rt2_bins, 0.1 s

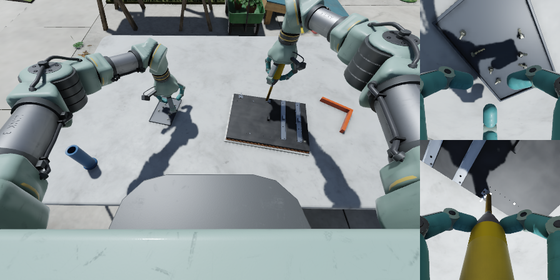R 658 -244 896, -3 0 -100, 12 99 0, 28, tips 0 -25 132, 17 11 132, -18 10 132. L 628 155 793, 7 -8 -99, 28 96 -6, 43, tips 0 30 133, 26 -15 133, -26 -15 133. Base. Head 0 59. Camera 96 0 1377, 52 0 -86, 0 -100 0

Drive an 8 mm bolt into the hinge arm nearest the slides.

0 128 128 128 128 128 158 232 128 128 128 128 128 128 128 128 128 128 128 128 128 128 128 177 128 128 128 128 128 128 128 128 128 128 128 128 128 128
